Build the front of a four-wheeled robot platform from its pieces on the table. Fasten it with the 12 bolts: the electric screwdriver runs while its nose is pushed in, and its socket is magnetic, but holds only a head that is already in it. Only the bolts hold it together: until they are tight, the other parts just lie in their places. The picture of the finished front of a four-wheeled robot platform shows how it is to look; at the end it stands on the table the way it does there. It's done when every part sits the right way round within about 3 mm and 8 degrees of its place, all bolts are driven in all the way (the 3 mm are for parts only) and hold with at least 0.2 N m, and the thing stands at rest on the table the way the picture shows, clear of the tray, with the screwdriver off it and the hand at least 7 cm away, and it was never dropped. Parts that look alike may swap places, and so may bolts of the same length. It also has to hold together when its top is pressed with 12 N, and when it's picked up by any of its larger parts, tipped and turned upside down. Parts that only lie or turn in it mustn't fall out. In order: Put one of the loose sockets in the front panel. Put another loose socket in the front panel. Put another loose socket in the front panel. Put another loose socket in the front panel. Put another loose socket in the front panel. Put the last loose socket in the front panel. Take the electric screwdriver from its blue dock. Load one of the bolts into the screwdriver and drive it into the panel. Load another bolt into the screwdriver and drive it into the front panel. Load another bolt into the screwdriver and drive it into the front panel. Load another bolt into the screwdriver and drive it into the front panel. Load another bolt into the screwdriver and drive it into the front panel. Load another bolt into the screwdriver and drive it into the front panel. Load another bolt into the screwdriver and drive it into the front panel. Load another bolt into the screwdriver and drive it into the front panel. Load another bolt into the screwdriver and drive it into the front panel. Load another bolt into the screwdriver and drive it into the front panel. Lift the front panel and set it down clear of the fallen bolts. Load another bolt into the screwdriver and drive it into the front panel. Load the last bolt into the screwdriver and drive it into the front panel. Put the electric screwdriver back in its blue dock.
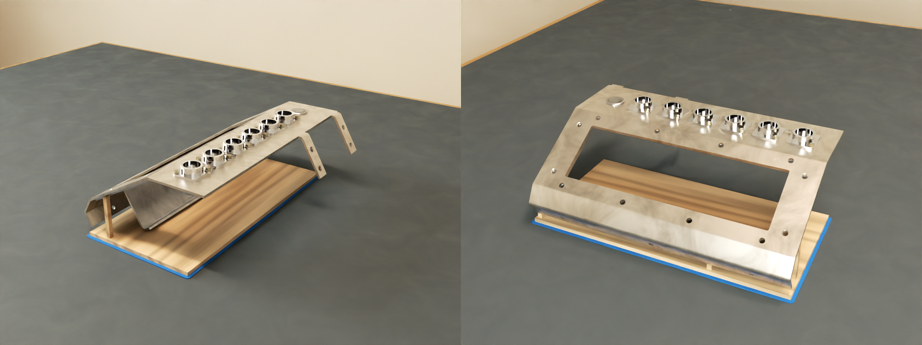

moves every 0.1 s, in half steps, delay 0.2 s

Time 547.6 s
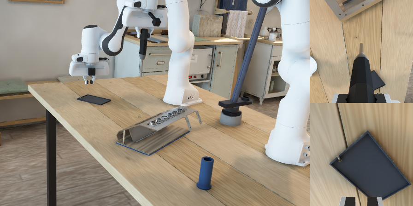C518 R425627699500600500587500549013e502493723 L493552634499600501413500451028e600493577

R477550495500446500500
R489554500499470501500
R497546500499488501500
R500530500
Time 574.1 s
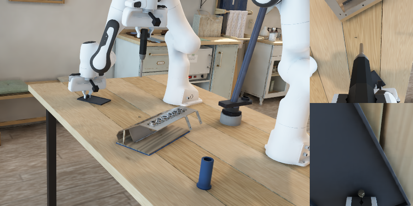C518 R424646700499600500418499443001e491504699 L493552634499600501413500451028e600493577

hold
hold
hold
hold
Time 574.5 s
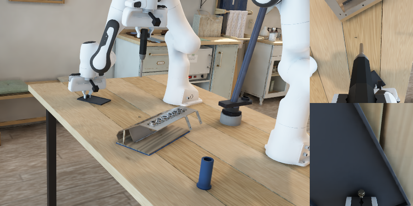C518 R424646700499600500418499443002e491504699 L493552634499600501413500451028e600493577

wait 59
R500496500
R500484500
R503466497499500499500
R516444485494500492500
R534434469485496484500
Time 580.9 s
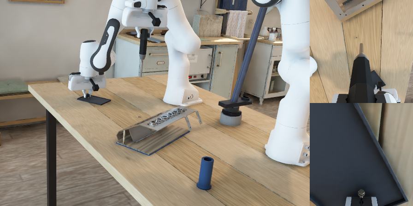C518 R424643700499600499418499443002e493501700 L493552634499600501413500451028e600493577

R554442447476494473500
R572458433469492466500
R578462425464490462500
R578460425462492462500
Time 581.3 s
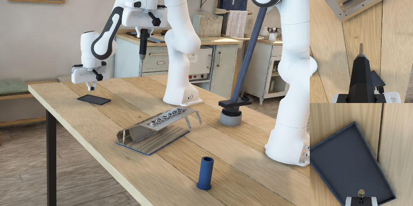C518 R433632692513598488419503441002e501494704 L493552634499600501413500451028e600493577

R576458423462492462500
R575458422460492463500
R575460422460492463500
R577460422459494462500
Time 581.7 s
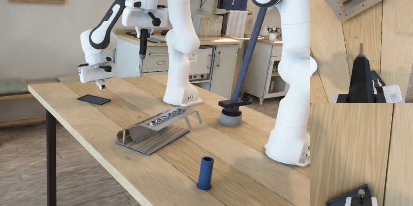C518 R449624676538586465425507434002e507491708 L493552634499600501413500451028e600493577

R580460422459494462500
R580458425459494465500
R579458426459496465500
R575460428459496465500
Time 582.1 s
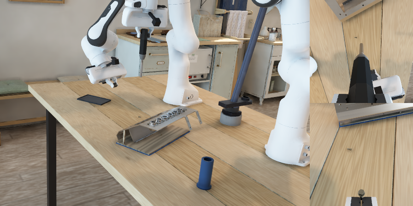C518 R466615659559561447430506429002e508490707 L493552634499600501413500451028e600493577

R572464431462498468500
R569468433468498473500
R565476438480500484500
R557484447490500491500
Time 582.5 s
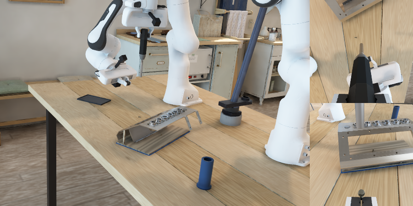C518 R481607645571530436433502426002e506492705 L493552634499600501413500451028e600493577

R544492461
R529498475
R514500488
hold
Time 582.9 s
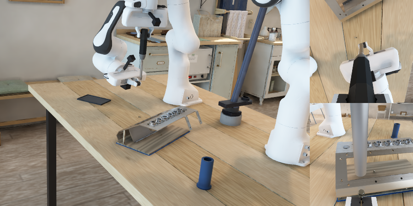C518 R493604634573521435433501426002e508491702 L493552634499600501413500451028e600493577

hold
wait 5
L500500500
L500508500
L501514499
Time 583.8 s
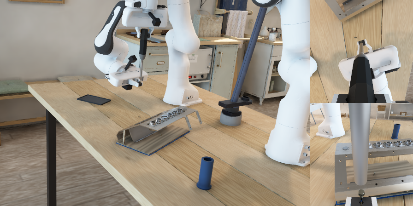C518 R493604634573521434433501426002e508491702 L493552634499600501413500451028e600493577

L501518499
L501516499
R500498500 L501512499
L501508499
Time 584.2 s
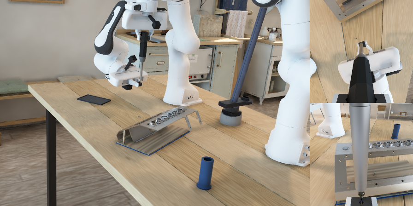C518 R493604634573521434433501426002e508491702 L494555634499600501413500451028e600493577

L500502500
hold
hold
hold
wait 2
